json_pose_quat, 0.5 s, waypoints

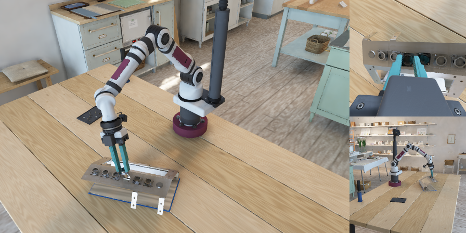R 481 103 159, 12 35 -93, 41 -87 -27, 24. Camera 838 678 850, -59 -55 -59, -68 73 0
{"arm": {"position": [0.481, 0.103, 0.159], "rotation": [0.161, -0.962, -0.198, -0.097], "gripper": 0.024}}

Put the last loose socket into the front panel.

{"arm": {"position": [0.481, 0.103, 0.151], "rotation": [0.153, -0.962, -0.204, -0.097], "gripper": 0.014}}
